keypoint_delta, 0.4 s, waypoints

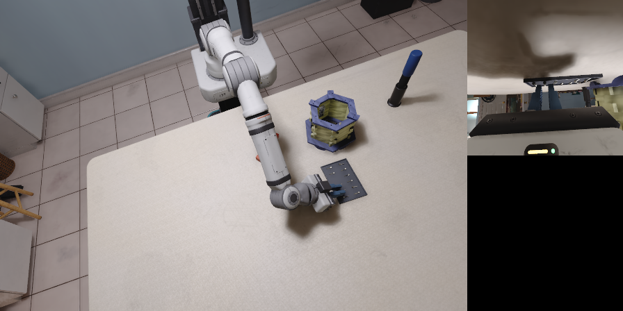R 192 912 382, 80 53 27, -32 1 95, 12. Base. Camera 937, -15 85 51, 98 17 0

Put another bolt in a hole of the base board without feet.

R506507501500500502499500502 B500500500
